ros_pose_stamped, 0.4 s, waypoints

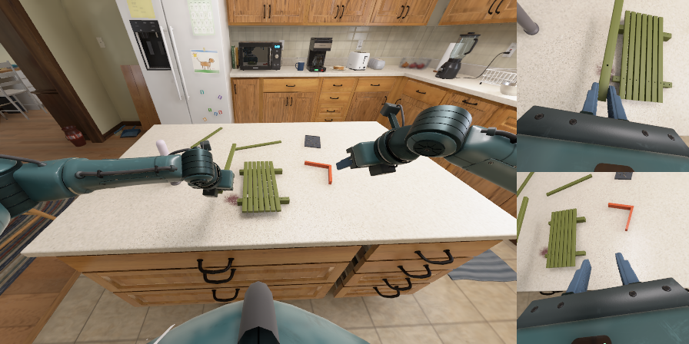R 491 -248 262, 64 11 -76, 17 -98 0, 45. L 517 124 152, 57 -1 -82, -5 -100 -3, 17. Base. Head 0 39. Camera 115 0 538, 78 0 -63, 0 -100 0
right_pose: {position: {x: 0.4910, y: -0.2477, z: 0.2616}, orientation: {x: -0.935, y: -0.082, z: -0.343, w: 0.030}}
right_gripper: {position: 0.0454}
left_pose: {position: {x: 0.5170, y: 0.1235, z: 0.1523}, orientation: {x: -0.954, y: 0.028, z: -0.297, w: 0.005}}
left_gripper: {position: 0.0167}
base: {forward: 0.0000, left: 0.0000, turn_left: 0.000}
head: {pan: 0.001, tilt: 0.679}

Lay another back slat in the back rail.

right_pose: {position: {x: 0.4910, y: -0.2478, z: 0.2616}, orientation: {x: -0.935, y: -0.082, z: -0.343, w: 0.030}}
left_pose: {position: {x: 0.5253, y: 0.0847, z: 0.0937}, orientation: {x: -0.957, y: 0.002, z: -0.291, w: 0.001}}
left_gripper: {position: 0.0089}
base: {forward: 0.0001, left: -0.0002, turn_left: 0.000}
